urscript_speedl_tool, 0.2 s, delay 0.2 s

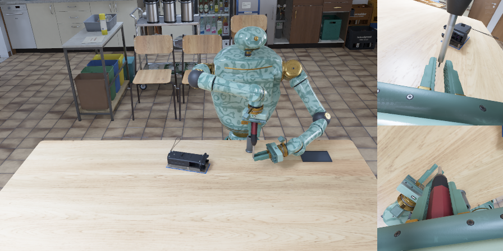R 278 868 1471, 1 100 2, -92 0 40, 30. L 292 1009 1475, -98 16 -15, -15 0 99, 15. Base. Camera 1078, -2 48 87, 100 4 0

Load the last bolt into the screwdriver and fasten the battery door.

speedl(in_tool([0.041, 0.137, -0.052, 0.00, 0.00, 0.00]), a=5) # right
rq_move(255) # right
speedl(in_tool([0.007, 0.001, -0.081, -0.02, -0.76, -0.01]), a=5) # left
rq_move(221) # left
set_base([0.000, 0.000, 0.00])
